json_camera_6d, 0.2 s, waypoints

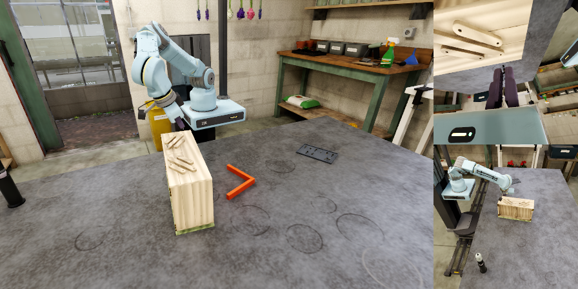R -122 -71 768, 35 69 63, -39 -51 77, 5. Base. Camera 521, -2 -88 -48
{"arm": {"position": [-0.122, -0.071, 0.768], "rotation": [-0.851, 0.518, -0.089, -0.389, -0.507, 0.769], "gripper": 0.005}, "base": [0.000, 0.000, 0.000]}

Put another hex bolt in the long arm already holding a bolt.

{"arm": {"position": [-0.130, -0.062, 0.770], "rotation": [-0.845, 0.531, -0.065, -0.381, -0.510, 0.771], "gripper": 0.000}, "base": [0.000, 0.000, 0.000]}
